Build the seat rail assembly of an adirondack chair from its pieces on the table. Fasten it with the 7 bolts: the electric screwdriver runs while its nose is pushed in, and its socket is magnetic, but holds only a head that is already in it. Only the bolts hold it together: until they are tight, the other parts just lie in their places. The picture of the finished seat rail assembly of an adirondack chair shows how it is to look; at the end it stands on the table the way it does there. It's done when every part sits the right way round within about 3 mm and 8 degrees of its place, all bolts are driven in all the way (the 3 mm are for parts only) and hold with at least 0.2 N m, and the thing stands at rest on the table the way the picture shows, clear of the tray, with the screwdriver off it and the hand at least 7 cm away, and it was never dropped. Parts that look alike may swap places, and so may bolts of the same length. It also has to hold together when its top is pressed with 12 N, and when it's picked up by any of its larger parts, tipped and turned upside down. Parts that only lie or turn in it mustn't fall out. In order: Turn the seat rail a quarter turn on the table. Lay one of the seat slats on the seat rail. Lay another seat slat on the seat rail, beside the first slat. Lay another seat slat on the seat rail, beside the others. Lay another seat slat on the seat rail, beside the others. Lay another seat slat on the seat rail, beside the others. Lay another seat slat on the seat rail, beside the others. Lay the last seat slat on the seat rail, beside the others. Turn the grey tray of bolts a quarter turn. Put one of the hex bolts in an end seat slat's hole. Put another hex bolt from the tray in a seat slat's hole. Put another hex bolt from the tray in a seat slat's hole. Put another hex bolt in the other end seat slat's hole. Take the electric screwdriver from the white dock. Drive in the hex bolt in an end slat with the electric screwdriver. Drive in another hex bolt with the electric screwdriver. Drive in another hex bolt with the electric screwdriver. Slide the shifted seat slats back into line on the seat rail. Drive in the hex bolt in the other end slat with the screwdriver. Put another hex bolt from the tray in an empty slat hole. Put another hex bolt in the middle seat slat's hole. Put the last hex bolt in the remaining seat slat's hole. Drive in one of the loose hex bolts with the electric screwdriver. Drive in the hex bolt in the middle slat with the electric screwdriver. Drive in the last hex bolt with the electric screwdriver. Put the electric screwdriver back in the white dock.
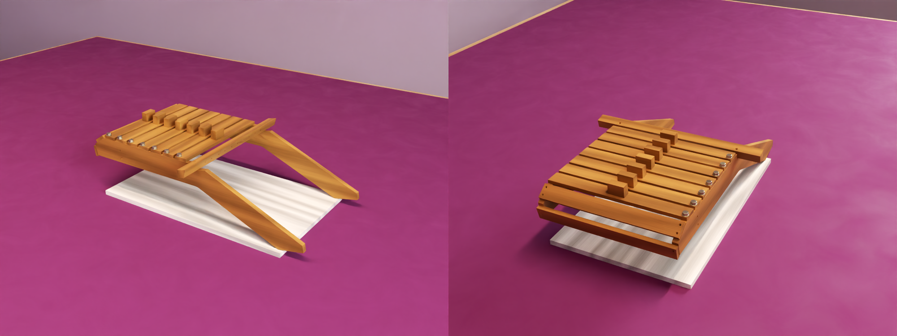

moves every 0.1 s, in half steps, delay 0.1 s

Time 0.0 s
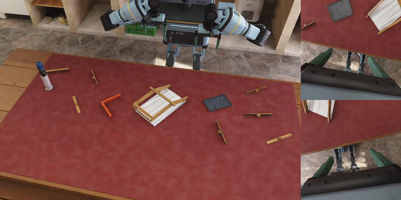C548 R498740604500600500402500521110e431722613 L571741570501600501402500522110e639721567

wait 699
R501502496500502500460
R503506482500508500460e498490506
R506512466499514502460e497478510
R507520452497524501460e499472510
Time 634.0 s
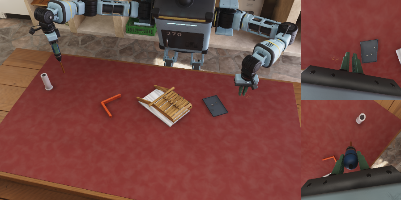C548 R361732556500600500454500589036e403698617 L616776509499600501400499507010e673715561

hold
hold
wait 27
R502498501 L500500500500500500490
R515500498 L485500502502498501500
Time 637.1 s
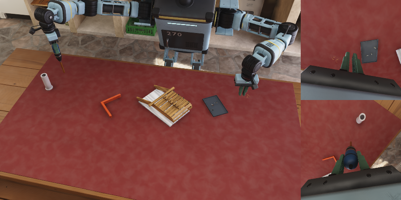C548 R361731556500600500454500589036e404698617 L616776509499600501400499507010e673715561

R535500494 L465500504503496503500
R560502489 L442500505506492506500
R584502484 L421500505510486509500
R598504480 L406502505514482510500
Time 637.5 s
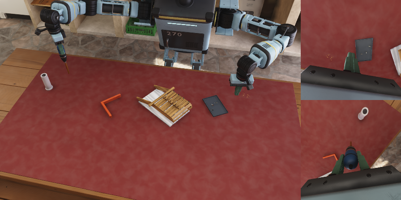C548 R371732555500600500454500589036e402700621 L607776509496600505400496502000e670715557

R605504480 L400502507515480511500e447494448
R604504482 L396502510517478512500
R603502484 L396502510517478514500
R605504486 L402506513521476513500
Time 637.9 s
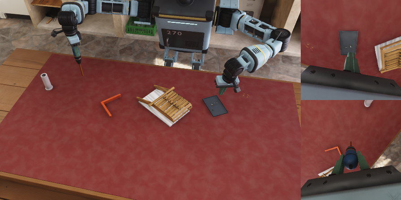C548 R393733550499600500454500589036e401700624 L585776511487598516402490485000e658714546

R608496483 L404498512521476513500e447506463
R610496482e510486476 L405496508521476513500
R610498482 L406494505524476512500
R609498479 L405492504526476510500e439512468
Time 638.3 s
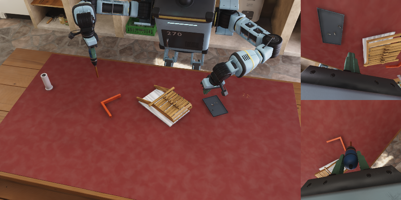C548 R416734547500600500454500589036e402699621 L564776513475593528407486466000e646716537

R610498477e519474458 L404494506526476510500
R609500479 L403498508524478510500
R609498479 L405498510525480508500
R608500481 L403498508525480508500
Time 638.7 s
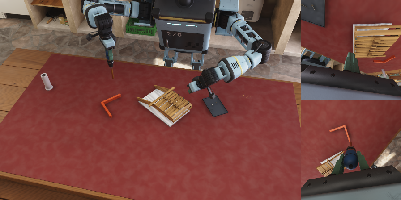C548 R439734543500600500454500589036e406694612 L543775515464584540415489448000e632720531

R610500482e534470444 L401500507525480506500e425518485
R606502481 L402502505524482505500
R605502478 L404506506520486504500
R607504479e553476437 L414512507516488503500
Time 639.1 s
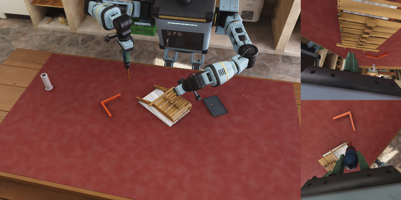C548 R462734538500600500454500589036e413689600 L522775516455575549424497436000e616724527

R612500478 L425512504511492504500
R610502482e565476440 L453520502508494502500
R604504482 L479526502
R602504481 L496522501
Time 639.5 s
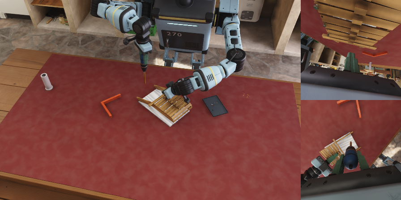C548 R486736534500600500454500589036e426684586 L508778517451570553427501431000e602730527

R603502479e575484446 L500510500
R605504480
R602508481 L500500500
R591512484
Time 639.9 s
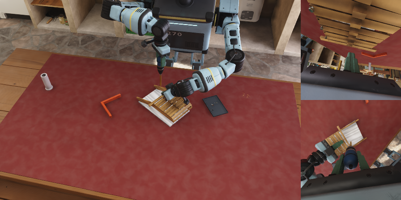C548 R508737530500600500454500589036e442681574 L508780517451570553427501431000e601731527

R576514486e566500470
R549520492
R521524498
R504518501
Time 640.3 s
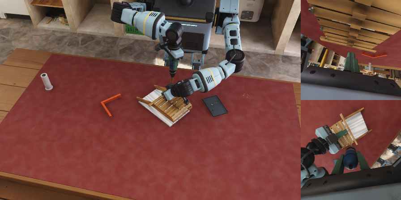C548 R522741527500600500454500589036e456682567 L508781517451570553427501431000e601731527

hold
R498500499
hold
R500498500
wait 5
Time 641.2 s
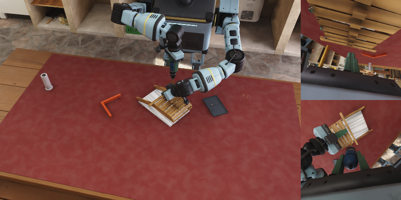C548 R522743527500600500454500589036e456683566 L508780517451570552427501431000e601731527

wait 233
R503500503
R505504510
R509506513
R510508514
R509508511
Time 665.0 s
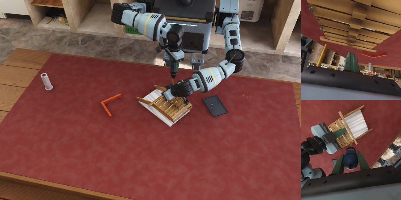C548 R523744529500600500454500589036e456683566 L508780517451570552427501431000e601731527

R505504506
hold
hold
hold
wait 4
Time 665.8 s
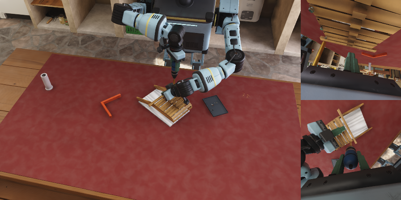C548 R525745530500600500454500589036e457683566 L508780517451570552427501431000e601731527

R500500500
R502506501
R502508501
hold
hold
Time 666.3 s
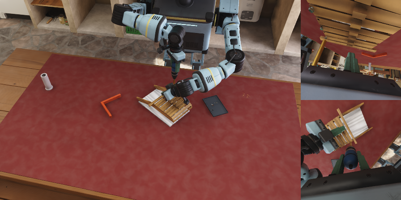C548 R525747530500600500454500589036e457684565 L508781517451570552427501431000e601731527

hold
hold
R500498500
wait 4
R500504500 L505510504
R502508501 L510520509
R502506501 L510522509
L506518506
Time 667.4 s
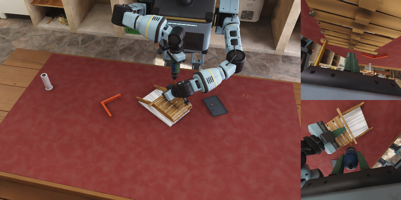C548 R525748530500600500454500589036e457684565 L509783518451570552427501431000e602732527

L505514504
R500500500 L504512501
R500502500 L503512499
R500504500 L502516501
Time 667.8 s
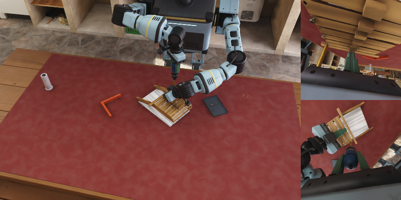C548 R525748530500600500454500589036e457684565 L510785519451570552427501431000e603734528

R501506498
R499508497
R499512497 L502516501
R498514499
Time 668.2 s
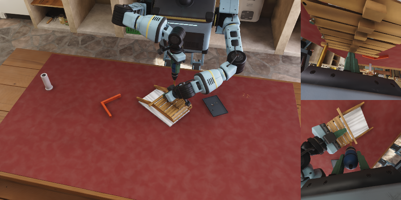C548 R525748530500600500454500589036e457685565 L510785519450569553427500431000e603734528

R498512499
R498510499
hold
hold
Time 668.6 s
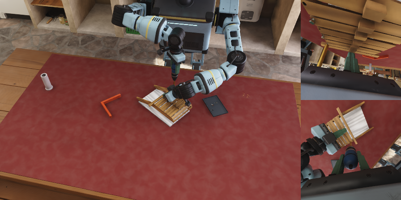C548 R525749530500600500454500589036e457685565 L510785519450569553427500431000e603734528

R499510497
hold
R498510499
hold
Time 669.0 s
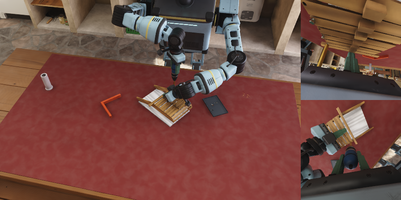C548 R525750530500600500454500589036e457685565 L510785519450569553427500431000e603734528

R498510499
R498510499
hold
R498510499
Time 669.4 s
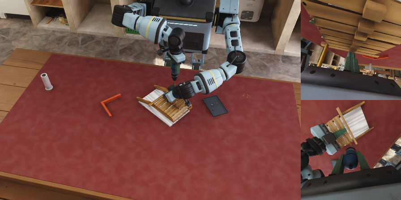C548 R525750530500600499454500589036e457685565 L510785519450569553427500431000e603734528

hold
hold
hold
hold
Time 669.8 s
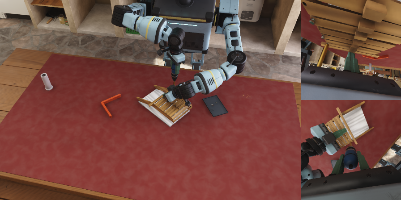C548 R525750530500600499454501589036e457685565 L510785519450569553427500431000e603734528

hold
hold
hold
hold
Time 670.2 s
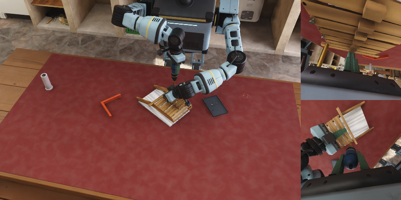C548 R525750530500600499454501589036e457685565 L510785519450569553427500431000e603734528

hold
hold
hold
hold
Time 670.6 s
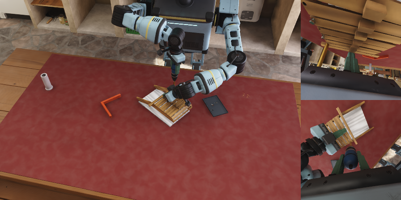C548 R525750530500600499454501589036e456685565 L510785519450569553427500431000e603734528

hold
hold
hold
hold
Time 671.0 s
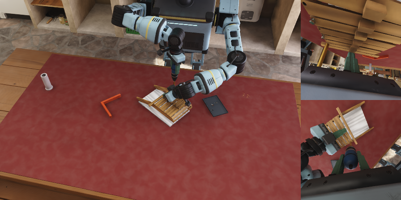C548 R525750530500600499454501589036e456686565 L510785519450569553427500431000e603734528

hold
hold
hold
L502518501
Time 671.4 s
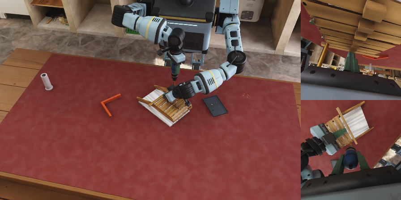C548 R525750530500600499454501589036e456686565 L510785519450569553427500431000e603734528

R498510499 L502520501
R498512499
hold
R498510499
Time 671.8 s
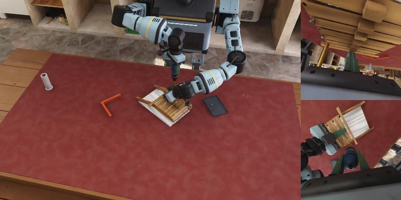C548 R525750530500600499454501589036e456686565 L510785519450569553427500431000e603734528

R498510499
R498512499
L502520501
hold
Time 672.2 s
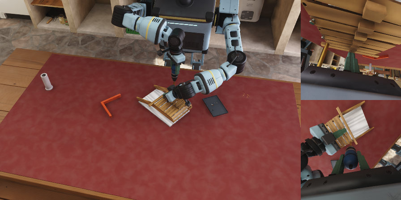C548 R525751530500600499454501589036e456686564 L510785519450569553427500431000e603735528

hold
R498512499
hold
hold
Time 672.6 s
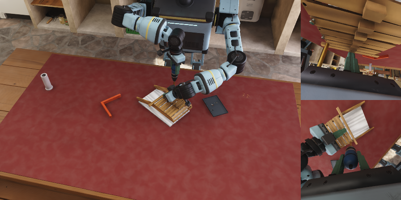C548 R525751530500600499454501589036e456686564 L510785519450569553427500431000e603735528

hold
hold
hold
hold
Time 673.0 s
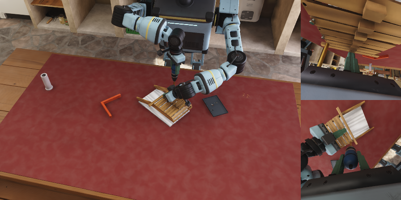C548 R525751530500600499454501589036e456686564 L510785519450569553427500431000e603735528

hold
hold
hold
hold
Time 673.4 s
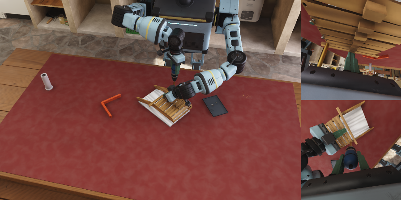C548 R525751530500600499454501589036e456686564 L510785519450569553427500431000e603735528

hold
hold
hold
hold
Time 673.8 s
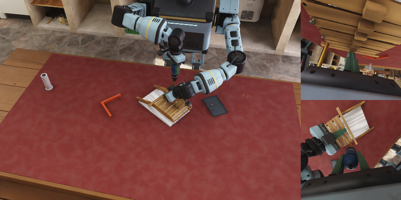C548 R525751530500600499454501589036e456686564 L510785519450569553427500431000e603735528

hold
hold
hold
hold
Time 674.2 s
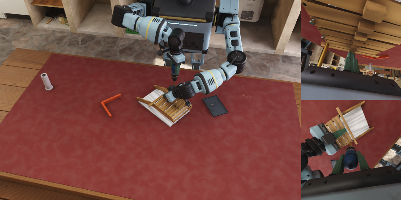C548 R525751530500600499454501589036e456686564 L510785519450569553427500431000e603735528

hold
hold
hold
hold
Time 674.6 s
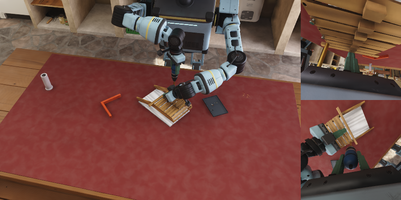C548 R525751530500600499454501589036e456686564 L510785519450569553427500431000e603735528

hold
hold
hold
hold
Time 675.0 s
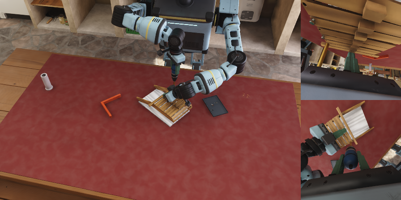C548 R525751530500600499454501589036e456686564 L510785519450569553427500431000e603735528

hold
hold
hold
hold
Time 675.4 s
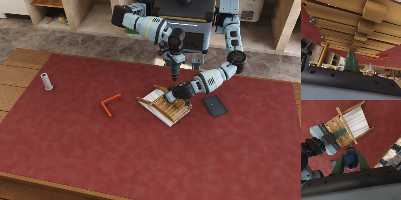C548 R525751530500600499454501589036e456686564 L510785519450569553427500431000e603735528

hold
hold
hold
hold
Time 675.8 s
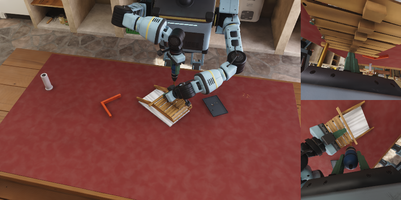C548 R525751530500600499454501589036e456686564 L510785519450569553427500431000e603735528

hold
hold
hold
hold
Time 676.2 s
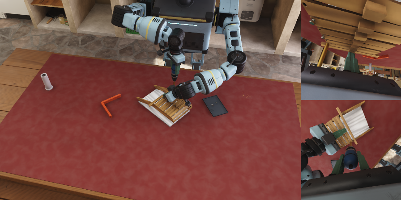C548 R525751530500600499454501589036e456686564 L510785519450569553427500431000e603735528

hold
hold
hold
hold
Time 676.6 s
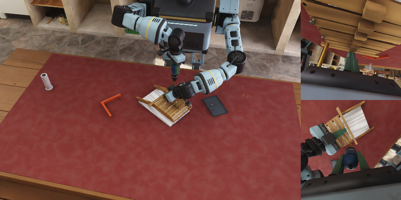C548 R525751530500600499454501589036e456686564 L510785519450569553427500431000e603735528

hold
hold
hold
hold
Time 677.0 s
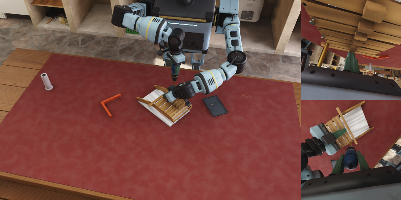C548 R525751530500600499454501589036e456686564 L510785519450569553427500431000e603735528

hold
hold
hold
hold
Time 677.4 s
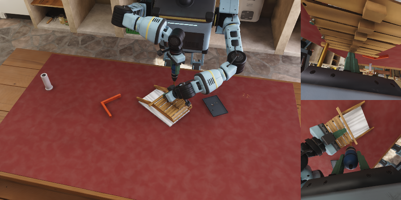C548 R525751530500600499454501589036e456686564 L510785519450569553427500431000e603735528

hold
hold
hold
hold
